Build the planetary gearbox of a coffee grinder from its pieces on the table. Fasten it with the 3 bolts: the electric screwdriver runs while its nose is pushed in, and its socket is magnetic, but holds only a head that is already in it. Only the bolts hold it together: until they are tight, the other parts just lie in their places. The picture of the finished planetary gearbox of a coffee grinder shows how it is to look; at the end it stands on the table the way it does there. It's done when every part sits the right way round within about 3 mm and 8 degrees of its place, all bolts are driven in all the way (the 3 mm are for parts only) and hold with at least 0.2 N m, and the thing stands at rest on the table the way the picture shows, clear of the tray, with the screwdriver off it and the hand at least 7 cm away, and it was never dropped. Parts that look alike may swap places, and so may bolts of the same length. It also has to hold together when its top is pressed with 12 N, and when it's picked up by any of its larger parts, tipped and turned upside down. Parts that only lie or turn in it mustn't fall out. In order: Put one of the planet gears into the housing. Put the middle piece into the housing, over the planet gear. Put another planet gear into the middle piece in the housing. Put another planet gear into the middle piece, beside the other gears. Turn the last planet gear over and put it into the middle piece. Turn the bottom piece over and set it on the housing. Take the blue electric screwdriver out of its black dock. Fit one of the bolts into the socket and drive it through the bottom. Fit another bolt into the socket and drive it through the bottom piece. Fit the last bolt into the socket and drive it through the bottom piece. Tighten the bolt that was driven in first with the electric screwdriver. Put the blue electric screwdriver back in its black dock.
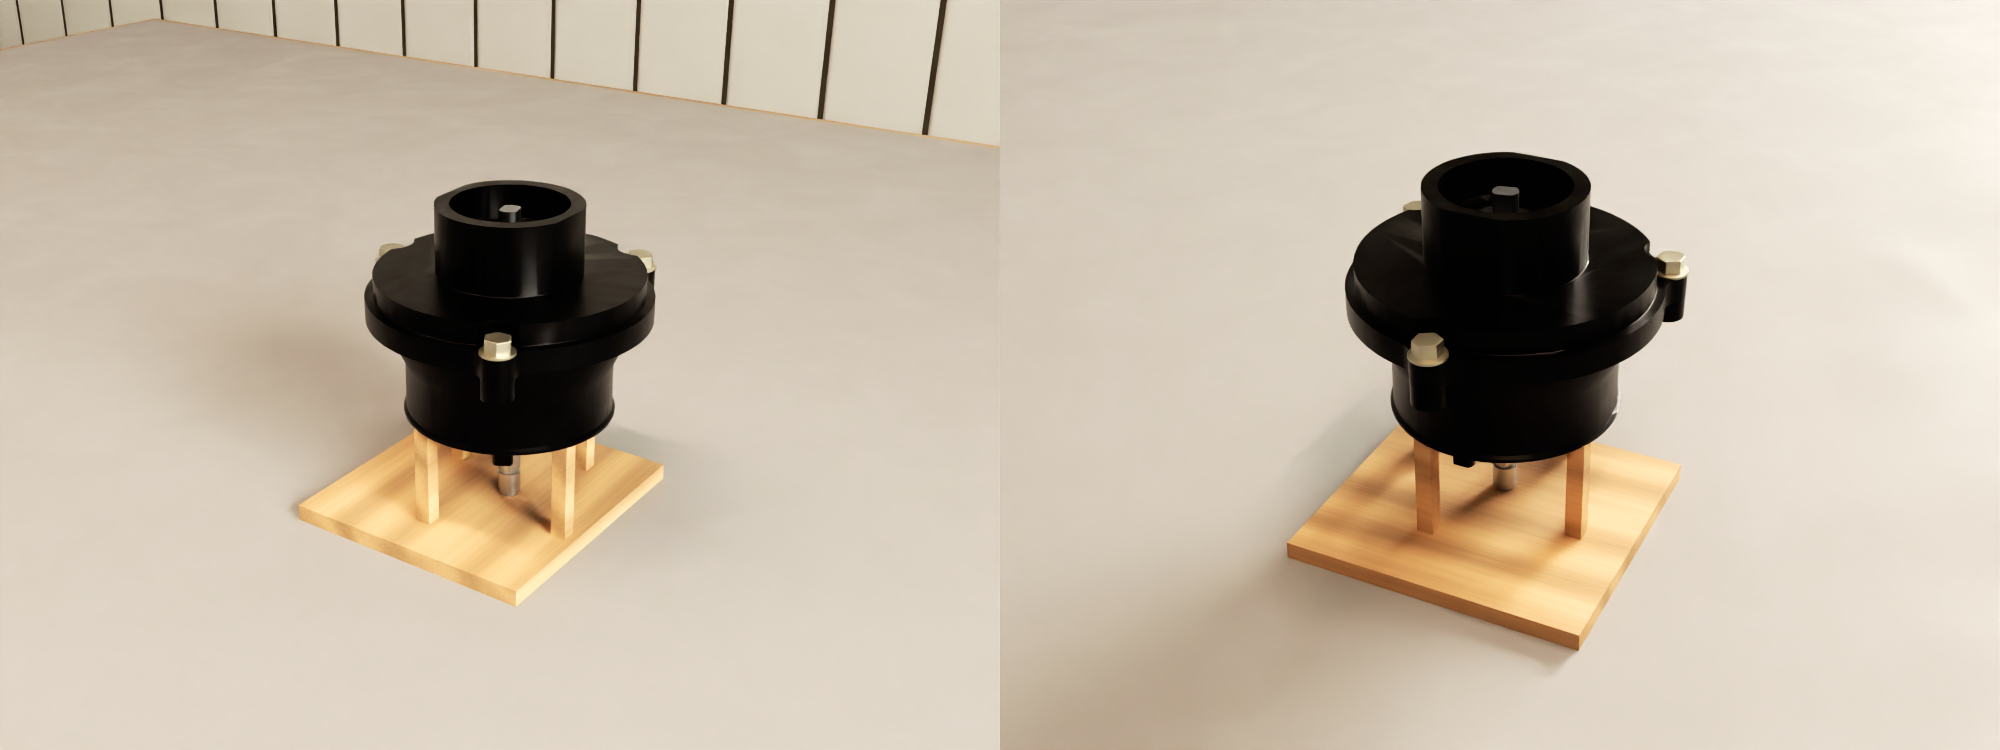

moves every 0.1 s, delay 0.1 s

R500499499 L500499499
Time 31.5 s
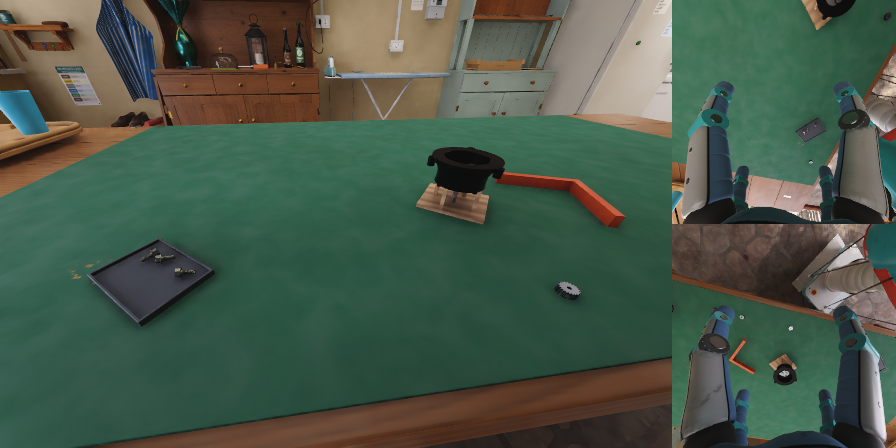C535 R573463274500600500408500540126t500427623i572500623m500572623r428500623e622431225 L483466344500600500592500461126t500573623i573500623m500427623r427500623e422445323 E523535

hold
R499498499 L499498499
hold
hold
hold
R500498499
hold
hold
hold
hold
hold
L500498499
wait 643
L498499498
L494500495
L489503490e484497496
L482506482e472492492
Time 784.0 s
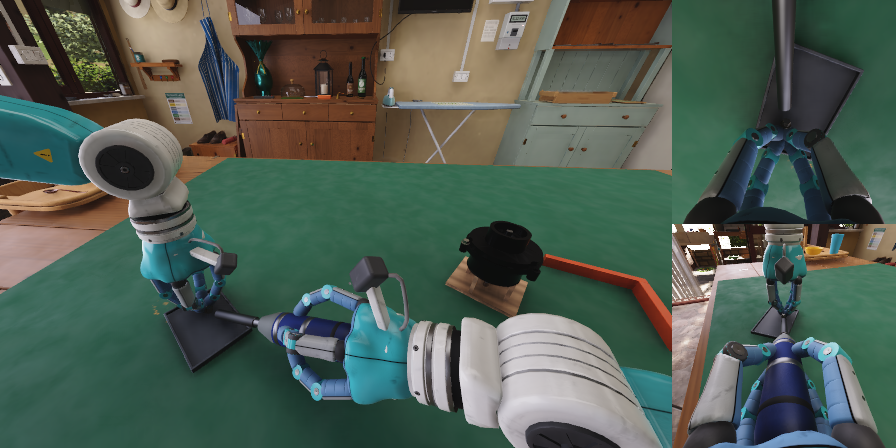C531 R492560293415534541552567553027t500480622i521500622m500520623r479500622e600544235 L451570312500600500533500406000t500506623i507500623m500494623r493500624e390493283 E500532

Ri460505467m499457461r541505465
Ri460505467m499457461r541505465
Ri460505467m499457461r541505465
Ri460505467m499457461r541505465
Ri460505467m499457461r541505465
R499498499i460505467m499457461r541505465
R498498498500501500500i460505467m499457461r541505465e494504492
R496497496500502500500i460505467m499457461r541505465
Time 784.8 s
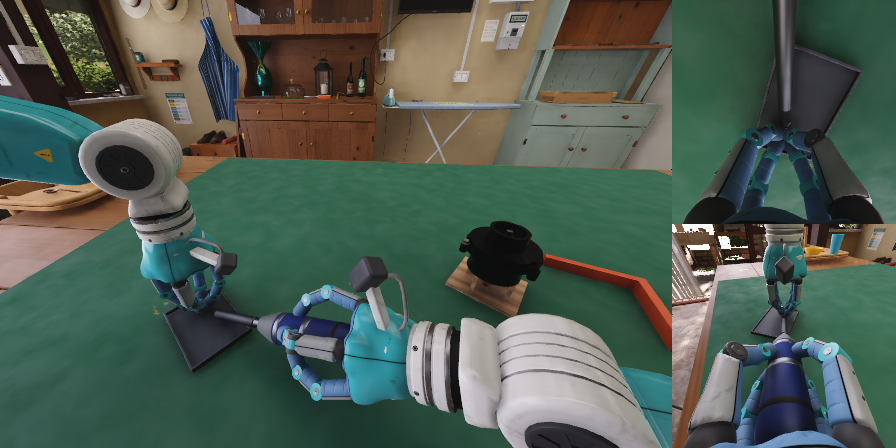C531 R492560293415534541552567553027t500480622i521500622m500520623r479500622e600544235 L451570312500600500533500406000t500506623i507500623m500494623r493500624e390493283 E500532

R494496494500504500500i460505467m499457461r541505465e484510478
R494497494500505500500i460505467m499457461r541505465e479511472
R493497493500505501500i460505467m499457461r541505465
R493497494500506500500i460505467m499457461r541505465e478507472
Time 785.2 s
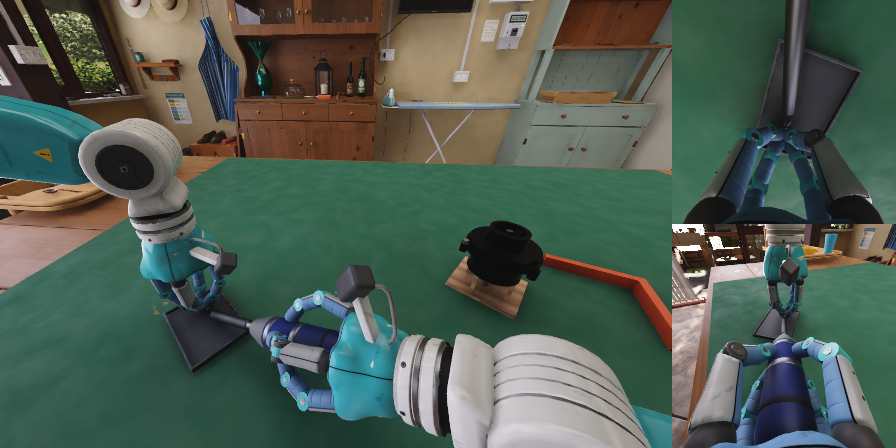C531 R489559291418534546555567550027t500480622i521500622m500520623r479500622e593548226 L451570312500600500533500406000t500506623i507500623m500494623r493500624e390493283 E500532

R494497495500506500500i460505467m499457461r541505465e476506471
R495497495500504500500i460505467m499457461r541505465e478504474
R496498498500503500500i460505467m499457461r541505465
R496499501i460505467m499457461r541505465e488501492
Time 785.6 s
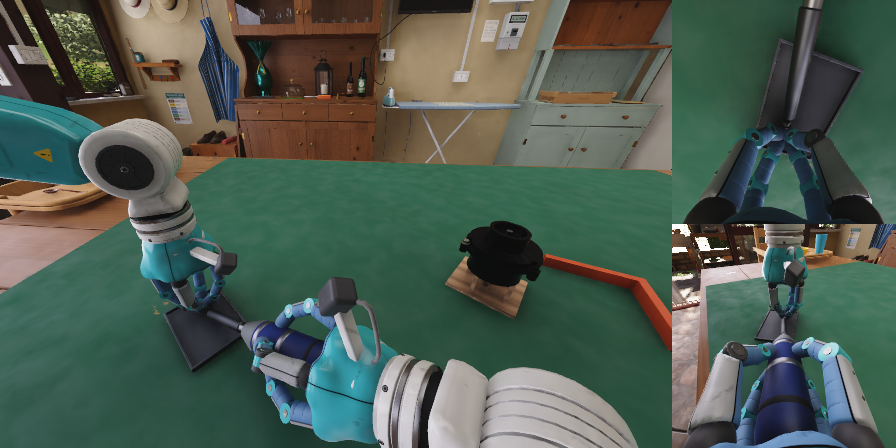C531 R487559289421534552559567545027t500480622i521500622m500520623r479500622e584551215 L451570312500600500533500406000t500506623i507500623m500494623r493500624e390493283 E500532

R496500502i460505467m499457461r541505465e490501496
R496499501i460505467m499457461r541505465e492501496
R496500501i460505468m499457462r541505466e492500497
R496500502i460505467m499457462r541505465e492500498
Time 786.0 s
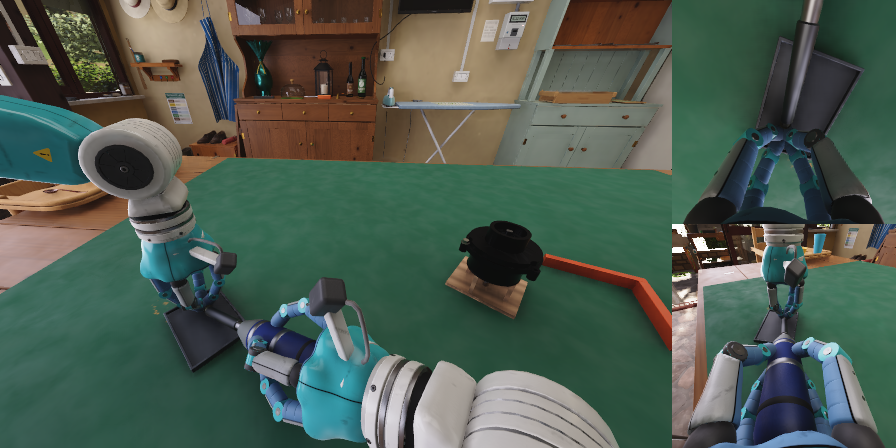C531 R485560289422534552559567545027t500480622i521500622m500520623r479500622e579551212 L451570313499600500533500406000t500506623i507500623m500494623r493500624e389493283 E500532

R496500502i461505468m499457462r541505466e492500498
R496499502i461505468m499457462r541505466e491501499
R495499503i461505467m499457461r541505465e491501499
R495499502i461505468m498457462r541505465e491500498
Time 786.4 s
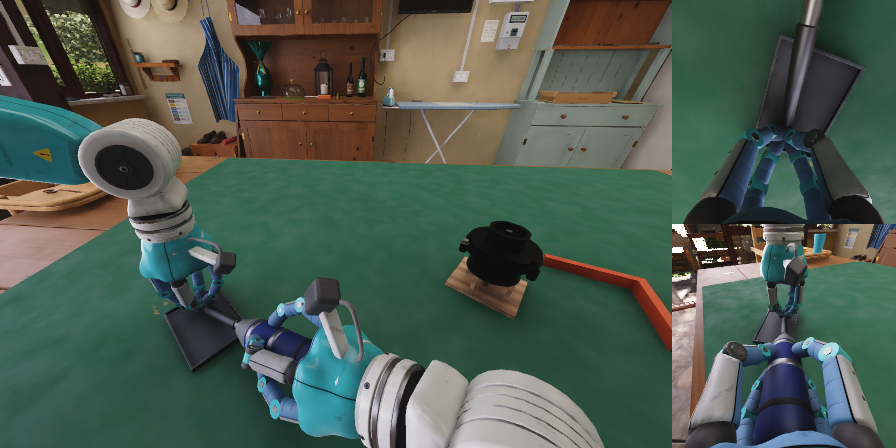C531 R484560290422534552559567545027t500480622i521500622m500520623r479500622e576551210 L451570313499600500533501406000t500505623i507500623m500494623r493500624e389493283 E500532

Ri461505468m498457462r541505466e491500498
R496499502i461505468m498457462r541505466e492500498
Ri461505468m498457462r541505466
R497499501i461505468m498457463r541505465
